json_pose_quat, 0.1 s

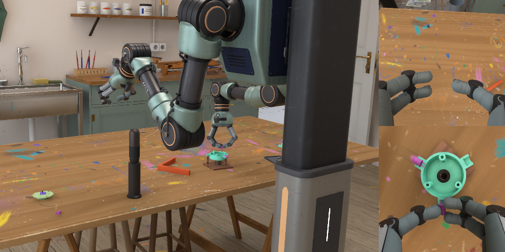R 554 -240 61, -18 8 -98, 81 58 -10, 3, tips 0 -10 130, 12 10 131, -12 10 130. L 575 233 286, 71 -1 -71, -1 -100 0, 26, tips 0 22 130, 12 -21 131, -12 -21 130. Base. Camera -900 967 553, 79 -57 -21, -58 -82 3
{"right": {"position": [0.554, -0.240, 0.061], "rotation": [0.098, -0.458, -0.884, 0.004], "gripper": 0.003, "thumb": [0.000, -0.010, 0.130], "index": [0.012, 0.010, 0.131], "middle": [-0.012, 0.010, 0.130]}, "left": {"position": [0.575, 0.233, 0.286], "rotation": [0.001, 0.924, -0.005, 0.381], "gripper": 0.026, "thumb": [0.000, 0.022, 0.130], "index": [0.012, -0.021, 0.131], "middle": [-0.012, -0.021, 0.130]}, "base": [0.000, 0.000, 0.000]}

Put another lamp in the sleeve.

{"right": {"position": [0.554, -0.241, 0.056], "rotation": [0.097, -0.458, -0.884, 0.004], "gripper": 0.000, "thumb": [0.000, -0.005, 0.127], "index": [0.012, 0.007, 0.130], "middle": [-0.012, 0.006, 0.128]}, "left": {"thumb": [0.000, 0.023, 0.130], "index": [0.012, -0.021, 0.130], "middle": [-0.012, -0.021, 0.131]}}
